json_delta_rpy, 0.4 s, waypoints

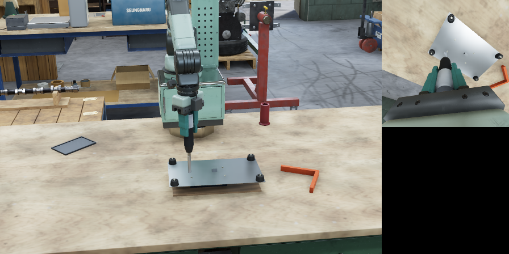R 513 -58 213, -1 0 -100, -67 75 1, 31. Camera 2013 -197 838, -92 9 -38, 10 99 -2

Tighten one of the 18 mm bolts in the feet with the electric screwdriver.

{"arm": {"position": {"x": 36.0, "y": -39.9, "z": 18.0}, "rotation": {"roll": -0.1, "pitch": 0.0, "yaw": 0.0}, "grip": 0.00}}
